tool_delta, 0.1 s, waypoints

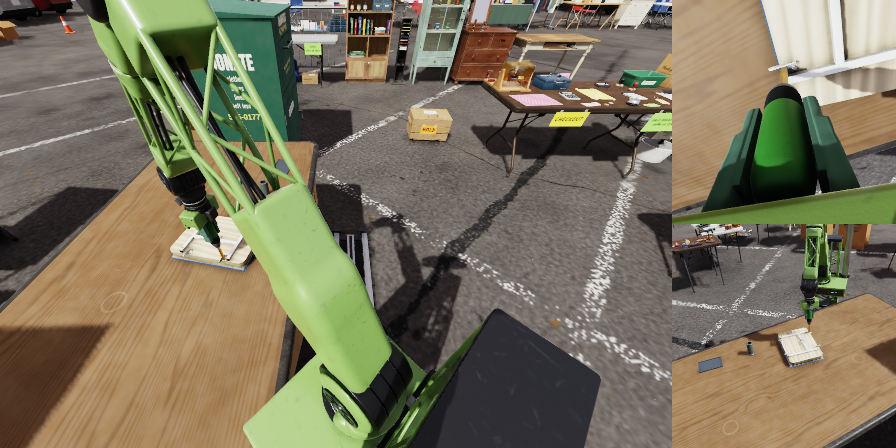R -408 625 566, 0 100 -1, 20 1 98, 33. Base. Camera 790, 0 71 71, 100 0 0

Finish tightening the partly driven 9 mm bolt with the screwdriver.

R500503494500500499468 B500500500
